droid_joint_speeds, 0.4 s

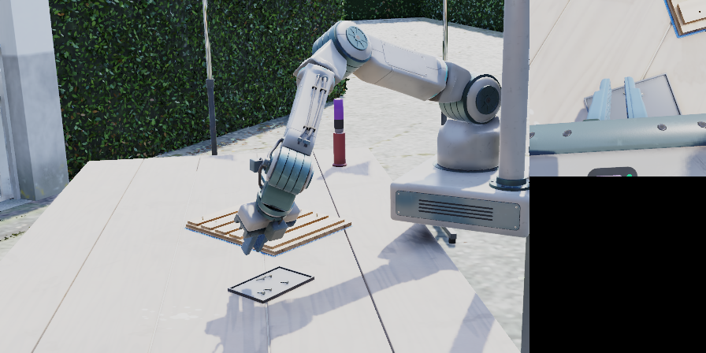R joints -57 65 37 74 -71 81 -41, 314 557 78, 55 -25 -79, -42 -91 0, 16. Torso joints 508. Base. Camera -453 1706 574, 52 -82 -25, -85 -53 -4

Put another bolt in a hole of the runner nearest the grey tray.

[-0.34, 0.07, -0.15, 0.02, -0.37, -0.02, -0.08, 0.85, -0.004, 0.000, 0.000, 0.000]
